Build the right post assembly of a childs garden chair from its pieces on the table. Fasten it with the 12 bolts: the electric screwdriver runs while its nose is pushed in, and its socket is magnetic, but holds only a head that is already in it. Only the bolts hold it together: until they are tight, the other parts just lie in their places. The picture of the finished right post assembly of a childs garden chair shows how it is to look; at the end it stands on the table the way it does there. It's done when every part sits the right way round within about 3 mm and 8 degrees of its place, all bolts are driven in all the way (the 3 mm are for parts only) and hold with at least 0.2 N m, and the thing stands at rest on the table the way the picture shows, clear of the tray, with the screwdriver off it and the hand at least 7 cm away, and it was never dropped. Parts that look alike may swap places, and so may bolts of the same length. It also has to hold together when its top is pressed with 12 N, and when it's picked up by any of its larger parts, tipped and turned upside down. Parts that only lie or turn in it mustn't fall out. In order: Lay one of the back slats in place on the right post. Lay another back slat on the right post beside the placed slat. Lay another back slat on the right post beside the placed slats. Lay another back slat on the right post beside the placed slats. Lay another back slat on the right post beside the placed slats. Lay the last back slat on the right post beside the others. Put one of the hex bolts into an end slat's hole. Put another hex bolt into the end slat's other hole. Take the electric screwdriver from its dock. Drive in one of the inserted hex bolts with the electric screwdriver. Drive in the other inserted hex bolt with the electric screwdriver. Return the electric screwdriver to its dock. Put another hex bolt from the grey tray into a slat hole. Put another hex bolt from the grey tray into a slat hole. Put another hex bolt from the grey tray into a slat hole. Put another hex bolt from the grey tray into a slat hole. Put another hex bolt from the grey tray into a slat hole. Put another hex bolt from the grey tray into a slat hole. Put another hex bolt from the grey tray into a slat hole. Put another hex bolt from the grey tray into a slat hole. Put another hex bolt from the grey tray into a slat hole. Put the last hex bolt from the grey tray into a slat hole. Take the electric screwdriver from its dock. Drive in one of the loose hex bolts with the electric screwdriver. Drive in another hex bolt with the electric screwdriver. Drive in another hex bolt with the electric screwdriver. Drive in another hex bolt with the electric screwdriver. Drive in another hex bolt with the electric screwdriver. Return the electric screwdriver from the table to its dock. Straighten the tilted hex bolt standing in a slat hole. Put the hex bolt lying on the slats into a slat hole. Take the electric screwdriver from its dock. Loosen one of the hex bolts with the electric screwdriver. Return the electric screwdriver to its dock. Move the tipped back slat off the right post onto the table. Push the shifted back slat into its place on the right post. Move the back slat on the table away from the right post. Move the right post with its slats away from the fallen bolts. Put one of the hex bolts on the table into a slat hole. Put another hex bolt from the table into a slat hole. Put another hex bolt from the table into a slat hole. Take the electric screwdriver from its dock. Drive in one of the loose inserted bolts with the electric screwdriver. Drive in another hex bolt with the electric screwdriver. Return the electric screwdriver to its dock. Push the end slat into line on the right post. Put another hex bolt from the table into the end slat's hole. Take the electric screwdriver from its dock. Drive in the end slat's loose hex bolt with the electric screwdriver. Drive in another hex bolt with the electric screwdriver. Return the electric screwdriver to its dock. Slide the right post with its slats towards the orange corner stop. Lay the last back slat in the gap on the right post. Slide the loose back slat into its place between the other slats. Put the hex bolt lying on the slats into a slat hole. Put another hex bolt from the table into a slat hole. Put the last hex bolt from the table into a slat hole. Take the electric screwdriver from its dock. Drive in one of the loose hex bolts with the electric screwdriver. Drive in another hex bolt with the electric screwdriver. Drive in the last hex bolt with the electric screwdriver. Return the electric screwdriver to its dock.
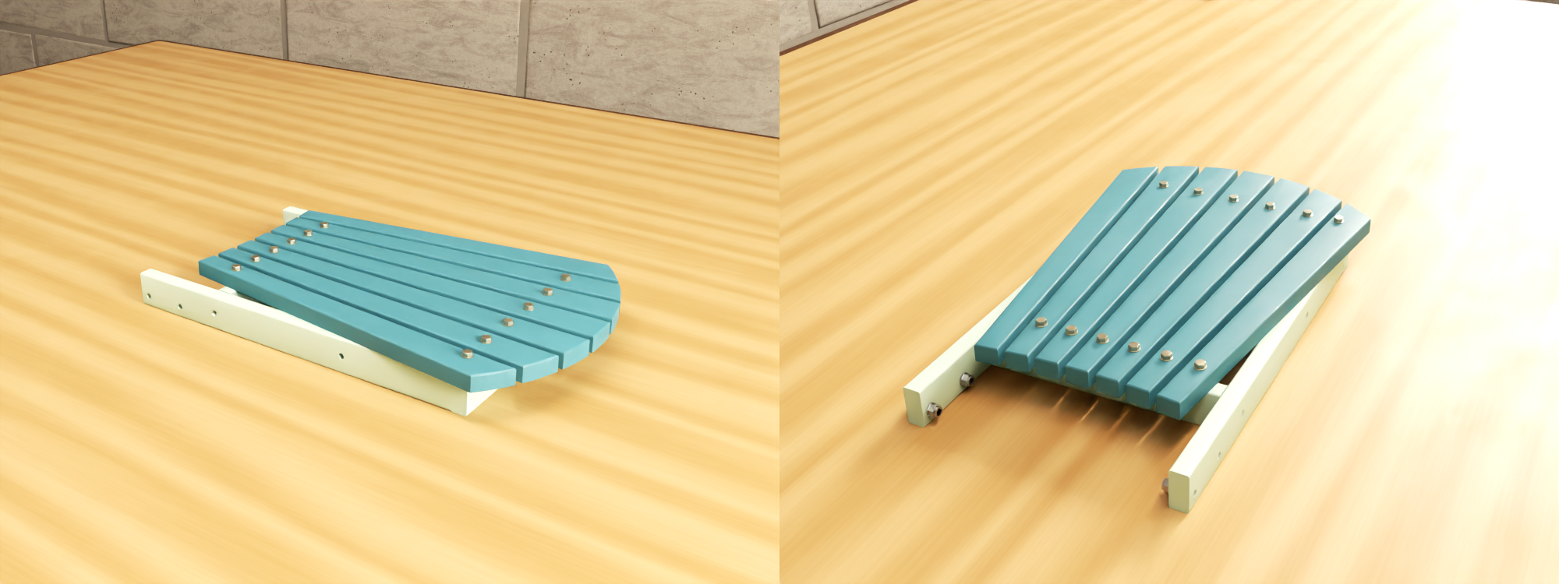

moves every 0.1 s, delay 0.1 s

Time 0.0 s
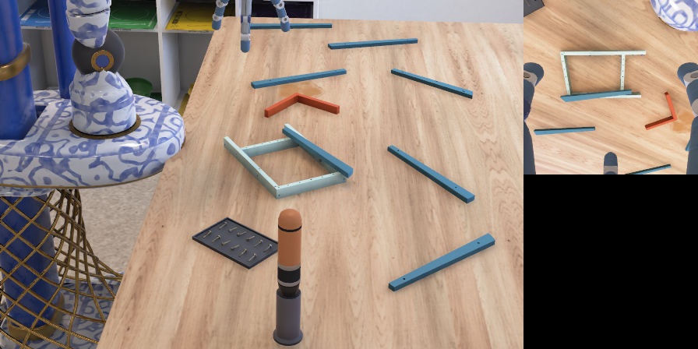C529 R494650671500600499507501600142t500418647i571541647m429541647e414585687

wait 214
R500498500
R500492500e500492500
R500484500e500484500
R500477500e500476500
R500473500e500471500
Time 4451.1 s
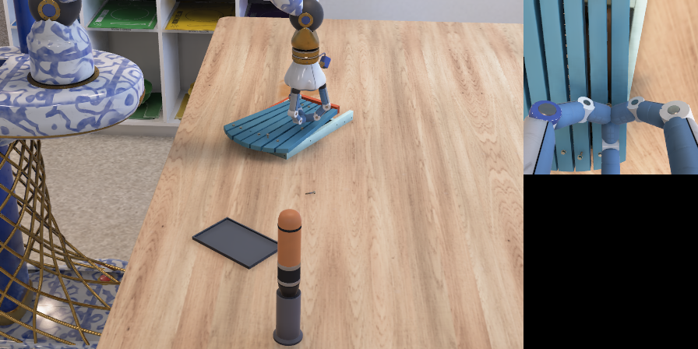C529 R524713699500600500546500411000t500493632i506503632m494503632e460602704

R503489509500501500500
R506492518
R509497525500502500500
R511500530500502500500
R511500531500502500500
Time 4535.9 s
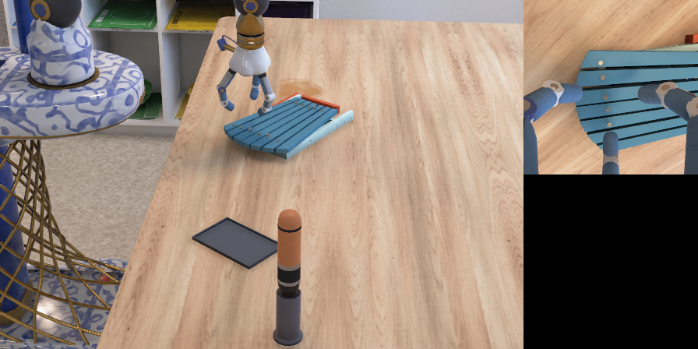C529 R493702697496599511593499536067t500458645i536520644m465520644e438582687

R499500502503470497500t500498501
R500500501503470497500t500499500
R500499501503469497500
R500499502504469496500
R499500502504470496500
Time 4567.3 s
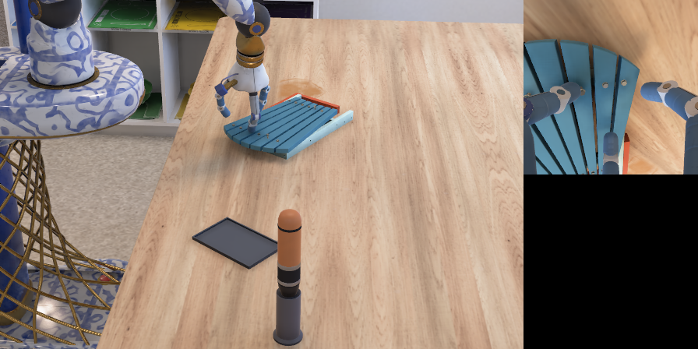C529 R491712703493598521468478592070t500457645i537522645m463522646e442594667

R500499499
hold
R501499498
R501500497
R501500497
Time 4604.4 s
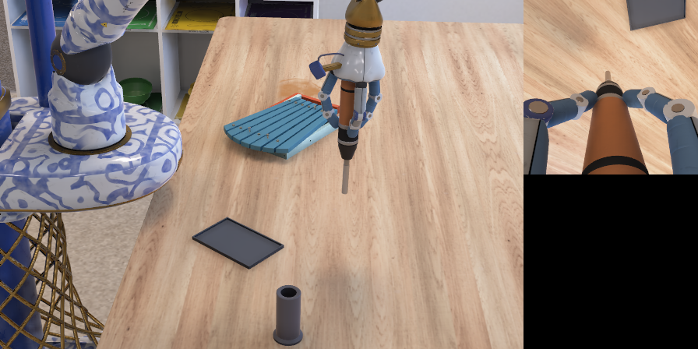C529 R539662594492600500488499599029t500476646i521510646m483510645e464585596

R506499554500496500500t501522489
R504499554500496500500t501523489
R501498554500496500500t501523489e505497515
R496498555501496500500t501523489i473483482
R493498554501496500500t501523489
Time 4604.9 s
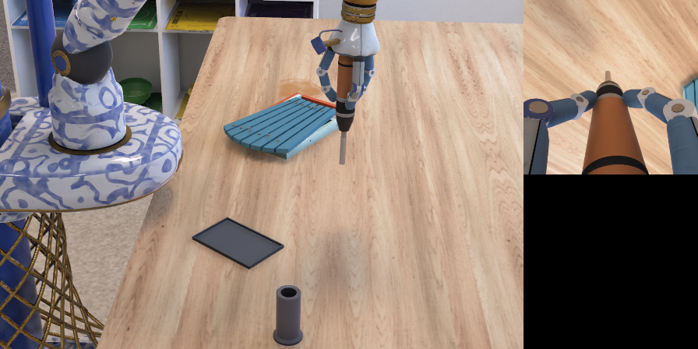C529 R539663623492600499481500598029t500476646i521510646m483510645e466583605

R491498554500496500500
R491498553500496500500
R488500552501496500500t501523488
R485502551501496500500t501523488
R479505549500496500500t501523488m519485488
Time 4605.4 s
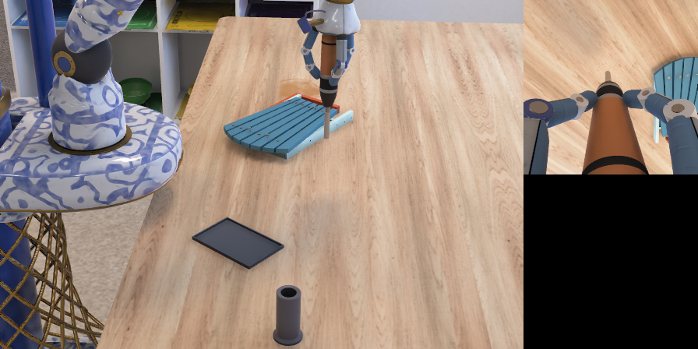C529 R532663650492600498474500597029t500476646i521511646m482510645e466580615

R475507548500496500500t501523488
R473508546501496500500t501523488
R474508545501496501500t501523488m519486488
R476507542500496501500t501523488
R477507539500496500500t501523488
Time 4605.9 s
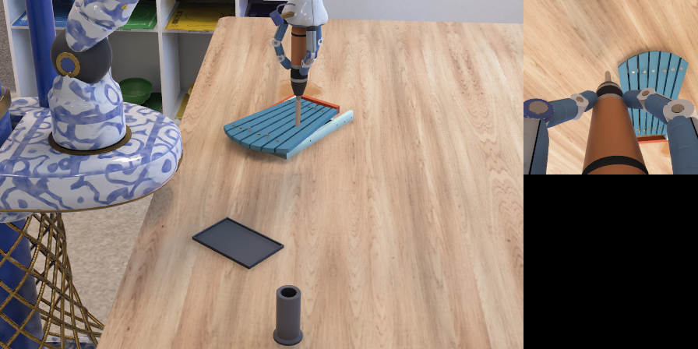C529 R517668673492600497467500594029t500476646i520511646m482510646e465577624

R480509534501497500500t501523488i474482481
R482512529501498500500t501523488
R486514523t501523488
R489515518500499500500t501523488
R492514514t501523488
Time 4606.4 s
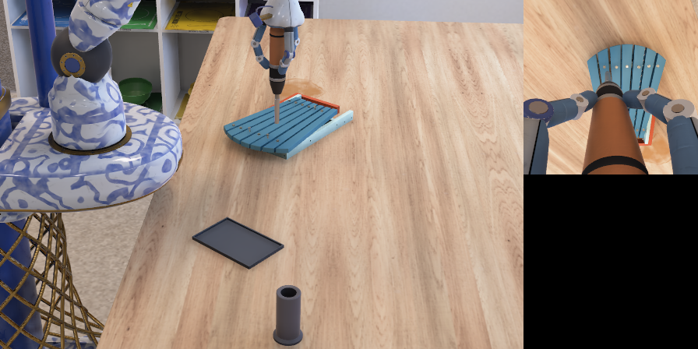C529 R508675687493600497464500593029t500476646i520511646m482510646e467579631

R494512510t501523488
R496506506t501523488
Rt501523488
R500499500t501523488
Rt501523488
Rt501523488
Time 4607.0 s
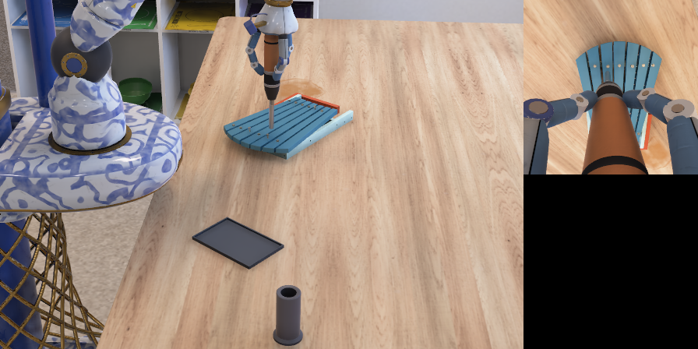C529 R506679690492600497464500593029t500476646i520511646m482510646e468580633

Rt501523488m518486488
Rt501523488
Rt501523488
Rt501523488
Rt501523488
Rt501523488
Rt501523488
Rt501523488m518487489
Rt501523488
Rt501523488
Rt501523488
Rt501523488
Rt501523488
Rt501523488
Rt501523488
Rt501523488
Rt501523488i474481481
Rt501523488
Rt501523488
Rt501523488
Rt501523488
Rt501523488
Rt501523488
Rt501523488
Rt501523488
Rt501523488
Rt501523488
Rt501523488
Rt501523488
Rt501523488
Rt501523488
Rt501523488
Rt501523488
Rt501523488
Rt501523488
Rt501523488
Rt501523488
Rt501523488
Rt501523488
Rt501523488
Rt501523488
Rt501523488
Rt501523488
Rt501523488
Rt501523488
Rt501523488
Rt501523488i474481480
Rt501523488
Rt501523488
Rt501523488
Rt501523488
Rt501523488
Rt501523488
Rt501523488m517488490
Rt501523488
Rt501523488
Rt501523488
Rt501523488
Rt501523488
Rt501523488
Rt501523488
Rt501523488
Rt501523488
Rt501523488
Rt501523488
Rt501523488
Rt501523488
Rt501523488
Rt501523488
Rt501523488
Rt501523488
Rt501523488
Rt501523488
Rt501523488
Rt501523488
Rt501523488
Rt501523488m516488490
Rt501523488
Rt501523488
Rt501523488
Rt501523488
Rt501523488
Rt501523488
Rt501523488
Rt501523488
Rt501523488
Rt501523488
Rt501523488i473480480
Rt501523488
Rt501523488
Rt501523488
Rt501523488
Rt501523488
Rt501523488
Rt501523488
Rt501523488
Rt501523488
Rt501523488
Rt501523488
Rt501523488
Rt501523488
Rt501523488
Rt501523488
Rt501523488
Rt501523488m516488491
Rt501523488
Rt501523488
Rt501523488
Rt501523488
Rt501523488
Rt501523488
Rt501523488
Rt501523488
Rt501523488
Rt501523488
Rt501523488
Rt501523488
Rt501523488
Rt501523488
Rt501523488
Rt501523488
Rt501523488
Rt501523488
Rt501523488
Rt501523488
Rt501523488
Rt501523488
Rt501523488
Rt501523488
Rt501523488
Rt501523488
Rt501523488
Rt501523488
Rt501523488
Rt501523488
Rt501523488
Rt501523488
R497500497t501523488
R493502494t501523488
R493503494t501523488
R495502496t501523488
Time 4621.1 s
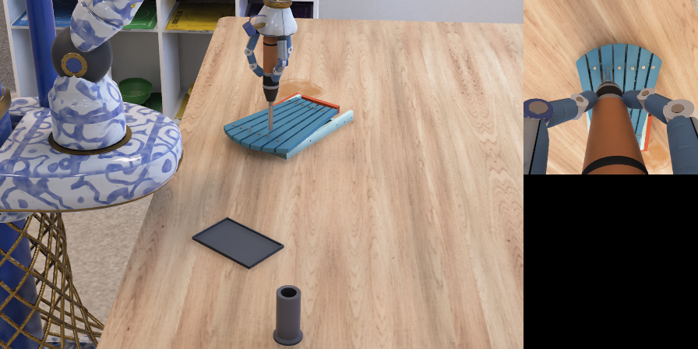C529 R505680688492600497463500593029t500476646i520511646m482510646e467579632

R498501498t501523488
R499501499t501523488
Rt501523488
R500500500t501523488
Rt501523488
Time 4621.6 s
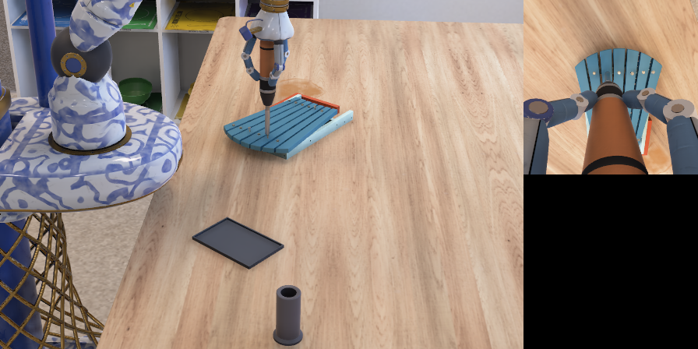C529 R504681688492600497464500593029t500476646i520511646m482510646e467579631

R500499500t501523488
Rt501523488
Rt501523488
Rt501523488
Rt501523488
R500499500t501523488
R500501500t501523488
R500504500t501523488
R500506500t501523488
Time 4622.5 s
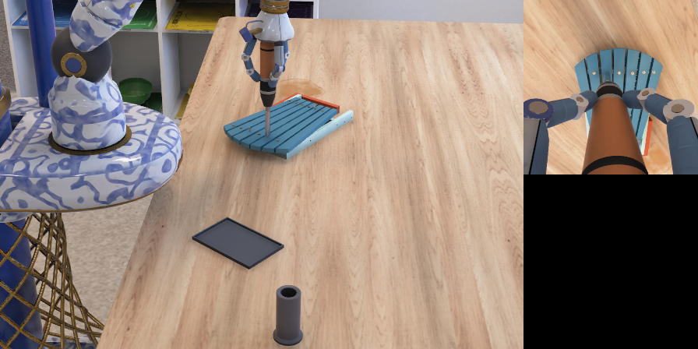C529 R504682688493600497463500593029t500476646i520511646m481510646e468579632

R499507500t501522489m516489491
Rt501522489
R499504500t501522489
Rt501522489
R500505500t501522489i474479480
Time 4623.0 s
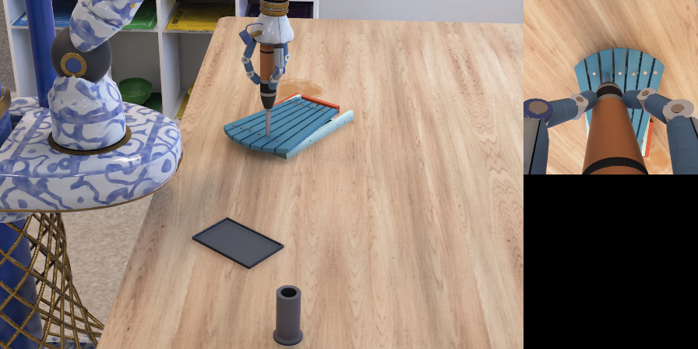C529 R504684688493600497463500593029t500476646i520511645m482510646e468580632

R500506500t501522489
Rt501522489i474480480m515489491
R499506500t501522489i474481481
Rt501522489
Rt501522489
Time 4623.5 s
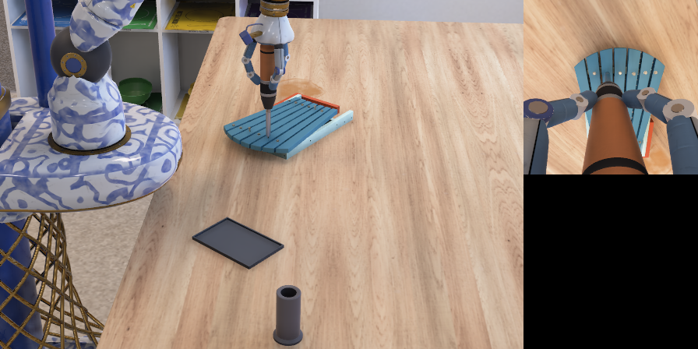C529 R504684688493600497463500593029t500476645i520510645m482510645e468580632

Rt501522489i474480480
Rt501522489
Rt501522489
Rt501522489i474481481e500500504
Rt501522489
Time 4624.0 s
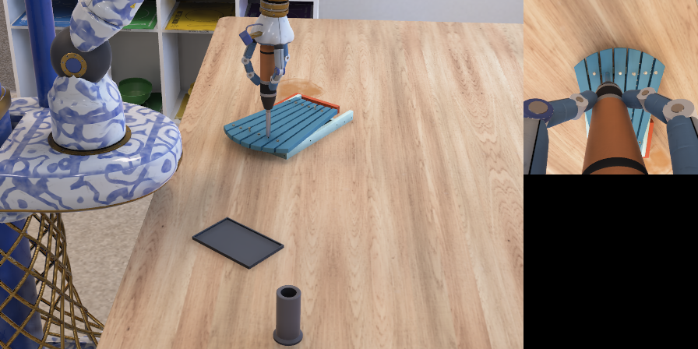C529 R504684688493600497463500593029t500476645i520510645m482510645e468580633

R499506500t501522489
R499508499t501522489i473480480m515489492
R500510499t501522489
R500511499t500521490i474486484m524487484
R500512499
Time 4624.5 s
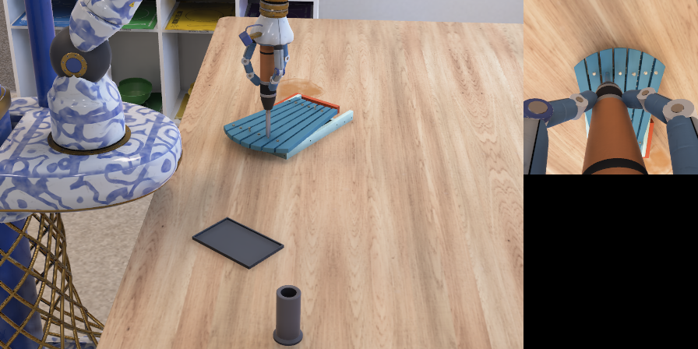C529 R504684688493600497463500593029t500476645i520510645m482510645e468579633

R499512500
R499512500
R499513499
hold
hold
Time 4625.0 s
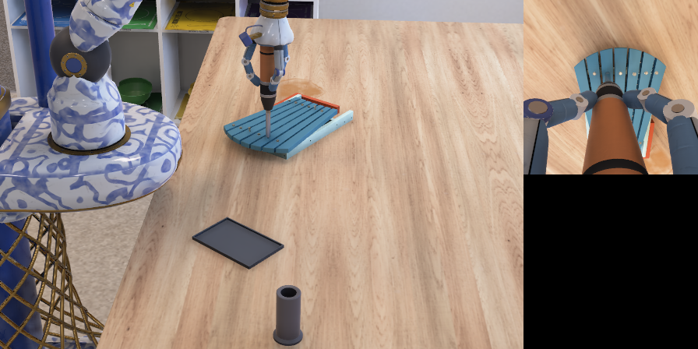C529 R504685688494600497463500593029t500476645i520511645m482510645e468579633

hold
hold
R499513500
hold
hold
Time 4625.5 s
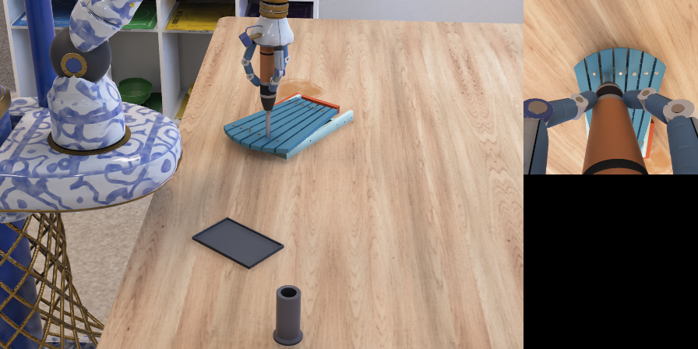C529 R504685688494600497463500593029t500476645i520511645m482510645e468580633

R499513499
hold
hold
hold
R499513499
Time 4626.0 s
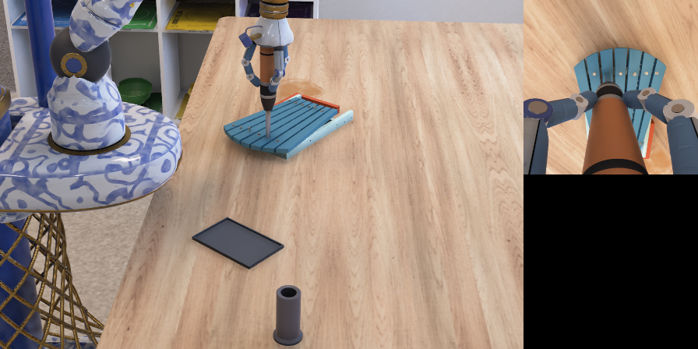C529 R504685688494600497463500593029t500476645i520511645m482510645e468580633

hold
R499513500
hold
R499513499
R499513499
